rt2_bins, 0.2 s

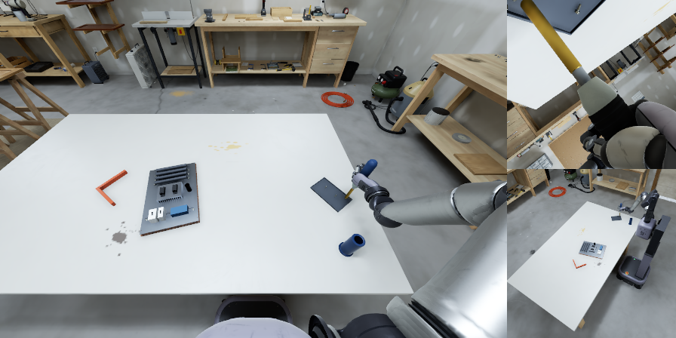R 539 -424 906, 76 -65 -8, 63 76 -17, 0, tips 14 55 98, 17 60 105, 4 32 102, -11 49 102. Base. Head 0 50. Camera 128 -3 1407, 65 0 -76, 0 -100 0

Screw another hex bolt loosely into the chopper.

0 124 125 128 128 128 99 255 128 128 128 128 128 128 128 128 128 128 128 128 128 128 128 128 128
